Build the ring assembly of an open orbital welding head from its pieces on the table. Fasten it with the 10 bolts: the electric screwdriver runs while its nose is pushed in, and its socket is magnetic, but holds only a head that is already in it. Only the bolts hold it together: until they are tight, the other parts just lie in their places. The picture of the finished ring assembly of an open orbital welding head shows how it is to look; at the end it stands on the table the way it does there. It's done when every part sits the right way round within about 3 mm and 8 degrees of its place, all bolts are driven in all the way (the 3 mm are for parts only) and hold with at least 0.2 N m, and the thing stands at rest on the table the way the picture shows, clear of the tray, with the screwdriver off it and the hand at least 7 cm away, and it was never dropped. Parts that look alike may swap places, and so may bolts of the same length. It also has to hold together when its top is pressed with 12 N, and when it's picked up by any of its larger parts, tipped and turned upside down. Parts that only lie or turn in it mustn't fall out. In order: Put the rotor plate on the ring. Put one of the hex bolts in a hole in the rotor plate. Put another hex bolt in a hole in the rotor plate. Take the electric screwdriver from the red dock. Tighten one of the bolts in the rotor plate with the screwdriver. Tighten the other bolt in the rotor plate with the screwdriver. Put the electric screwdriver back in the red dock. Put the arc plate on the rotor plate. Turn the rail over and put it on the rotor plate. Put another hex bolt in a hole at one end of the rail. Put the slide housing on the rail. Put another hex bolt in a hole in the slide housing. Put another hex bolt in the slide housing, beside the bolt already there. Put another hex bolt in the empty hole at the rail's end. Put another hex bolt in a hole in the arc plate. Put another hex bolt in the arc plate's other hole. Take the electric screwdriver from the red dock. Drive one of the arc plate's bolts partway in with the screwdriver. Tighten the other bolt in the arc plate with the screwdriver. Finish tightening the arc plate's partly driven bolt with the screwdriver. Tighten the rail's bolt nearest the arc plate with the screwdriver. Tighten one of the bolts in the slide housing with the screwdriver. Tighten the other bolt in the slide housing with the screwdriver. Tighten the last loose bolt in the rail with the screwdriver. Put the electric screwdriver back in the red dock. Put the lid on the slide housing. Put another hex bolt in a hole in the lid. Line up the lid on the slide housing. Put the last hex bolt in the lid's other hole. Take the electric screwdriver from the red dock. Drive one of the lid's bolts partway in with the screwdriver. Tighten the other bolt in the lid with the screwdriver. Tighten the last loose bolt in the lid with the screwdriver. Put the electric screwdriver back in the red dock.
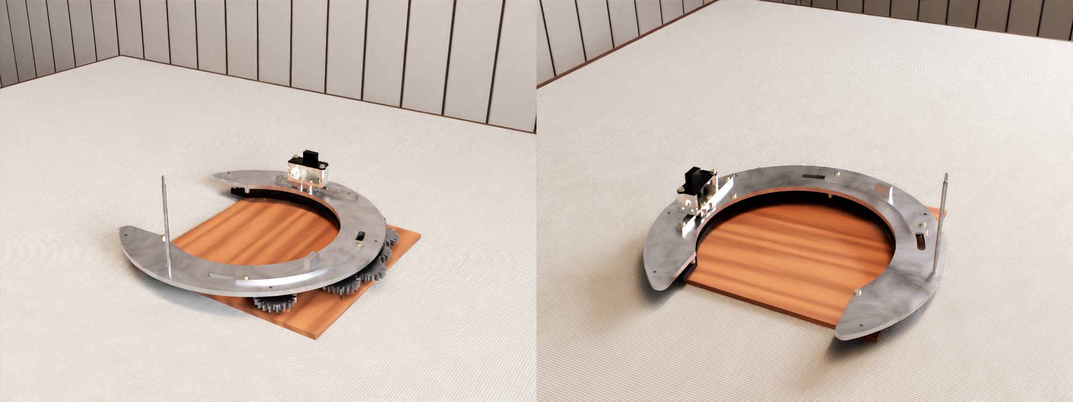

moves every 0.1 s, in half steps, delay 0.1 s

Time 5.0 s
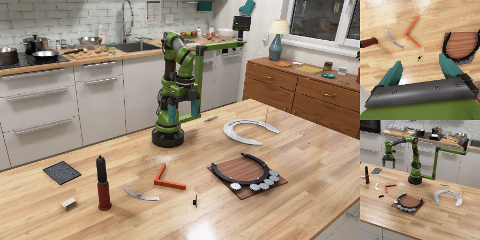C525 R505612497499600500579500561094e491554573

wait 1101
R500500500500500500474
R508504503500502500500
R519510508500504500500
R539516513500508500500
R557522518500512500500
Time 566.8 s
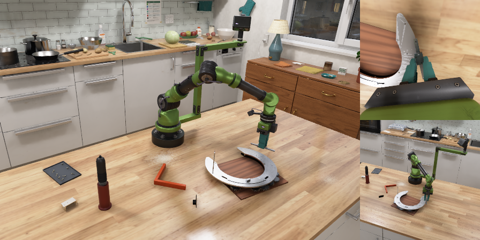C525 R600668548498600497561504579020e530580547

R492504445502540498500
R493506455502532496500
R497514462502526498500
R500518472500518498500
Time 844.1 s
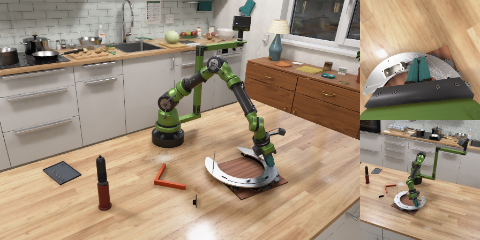C525 R603674522543589513529500404006e542578567

R500502498
R500502500500500500500
hold
hold
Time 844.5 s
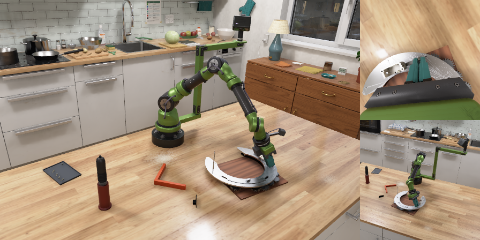C525 R603674522543589513529500404006e542579567

hold
hold
hold
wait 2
R500500498500500500514
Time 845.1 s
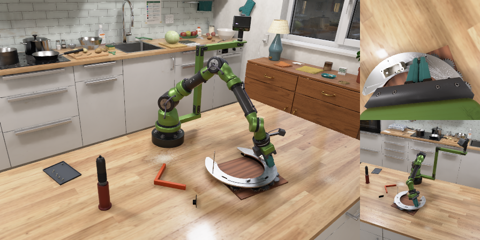C525 R603675522543589513529500404006e542579567

R500500498500500500504
hold
hold
hold
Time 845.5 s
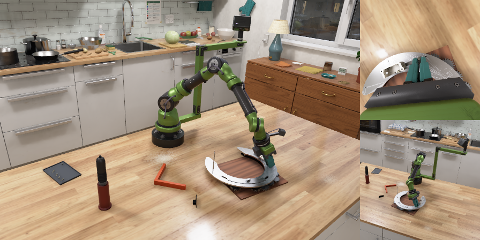C525 R603675522543589513529500404016e542579566

hold
R500500502
hold
hold
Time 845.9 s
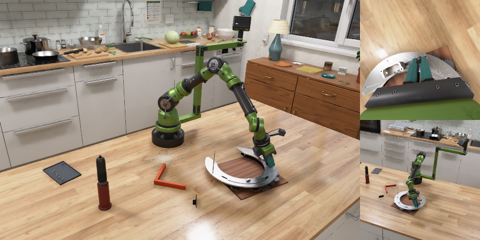C525 R603675522543589513529500404010e542579567

hold
hold
hold
hold
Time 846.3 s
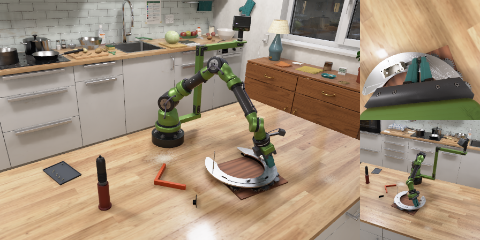C525 R603675522543589513529500404010e542579567

hold
hold
hold
hold
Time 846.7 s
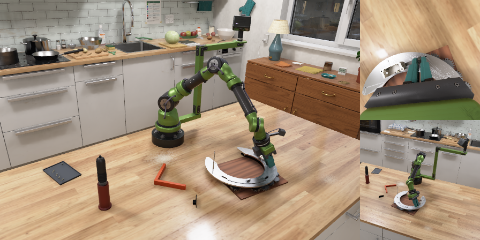C525 R603675522543589513529500404010e542579567

hold
hold
hold
hold
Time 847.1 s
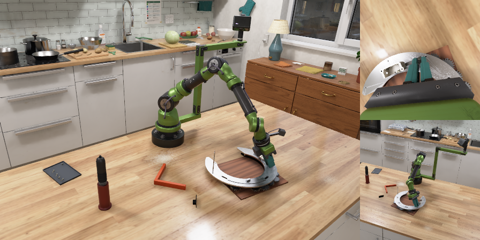C525 R603675522543589513529500404010e542579567

hold
hold
hold
hold
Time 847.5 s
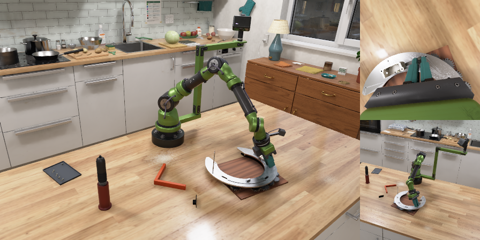C525 R603675522543589513529500404010e542579567

hold
hold
hold
hold
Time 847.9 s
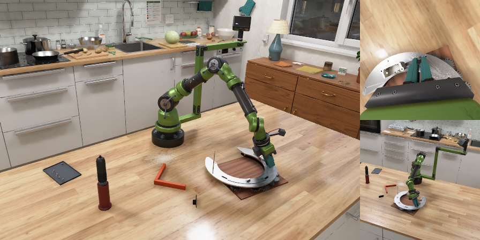C525 R603675522543589513529500404010e542579567

hold
hold
hold
hold
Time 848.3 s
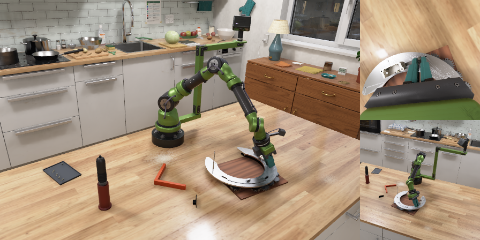C525 R603675522543589513529500404010e542579567

hold
hold
hold
hold
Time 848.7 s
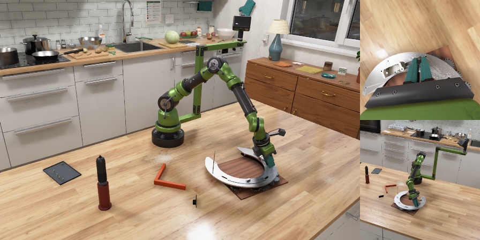C525 R603675522543589513529500404010e542579567

hold
hold
hold
hold
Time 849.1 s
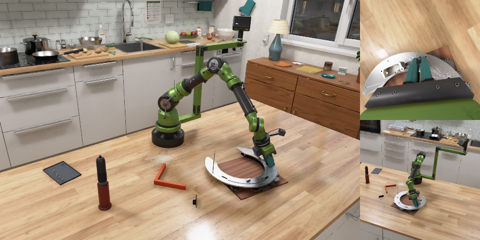C525 R603675522543589513529500404010e542579567

hold
hold
hold
hold
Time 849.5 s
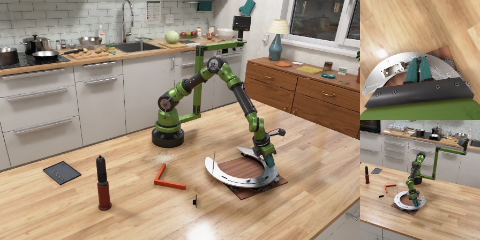C525 R603675522543589513529500404010e542579567

hold
hold
hold
hold
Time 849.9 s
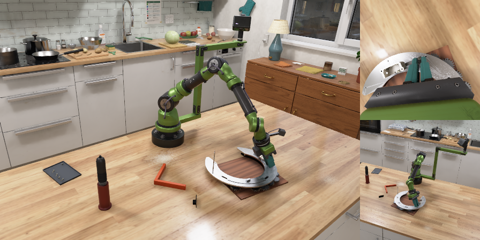C525 R603675522543589513529500404010e542579567

hold
hold
hold
hold
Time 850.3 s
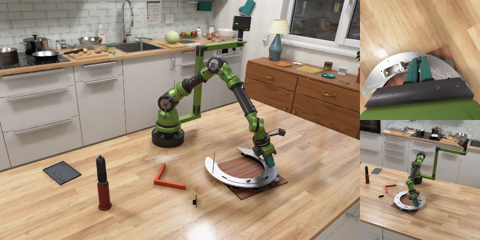C525 R603675522543589513529500404010e542579567

hold
hold
hold
hold
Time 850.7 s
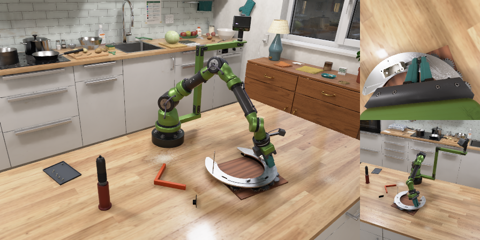C525 R603675522543589513529500404010e542579567

hold
hold
hold
hold
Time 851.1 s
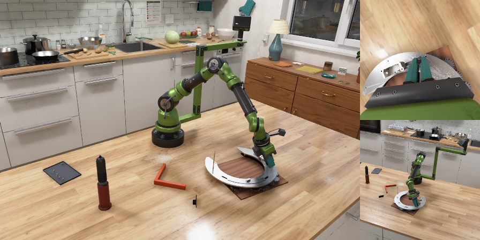C525 R603675522543589513529500404010e542579567

hold
hold
hold
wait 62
R498496500
